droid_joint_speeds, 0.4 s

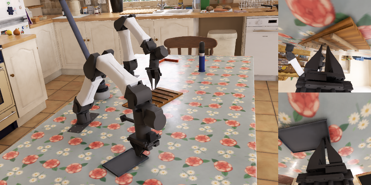R joints -29 40 75 63 90 -2, 412 -497 775, 4 -2 -100, 45 89 0, 7. L joints 26 -10 141 19 55 -44, 288 107 795, 12 -70 -70, 99 17 0, 15. Camera 767 -1321 1389, -34 86 -38, 94 34 -7

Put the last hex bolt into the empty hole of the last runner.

[0.00, 0.00, 0.00, 0.00, 0.00, 0.00, 0.90, 0.00, -0.08, -0.08, 0.14, 0.01, 0.00, 0.80]
